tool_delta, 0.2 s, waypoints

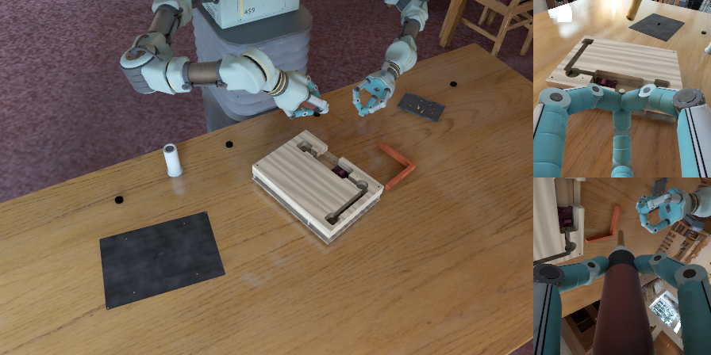R 131 698 814, 66 67 34, 64 -73 21, 26, tips 0 -23 145, 20 10 146, -16 8 144. L 285 832 941, -59 28 -76, -75 -54 38, 0, tips 0 7 132, 7 -5 132, -7 -4 132. Base. Camera 1002, 1 77 64, 100 -1 0

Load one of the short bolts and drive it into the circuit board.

R498491496494501500485t501525486i469475471m516490490 L510513527491510506501t500497498i496503497m503502497 B500499500
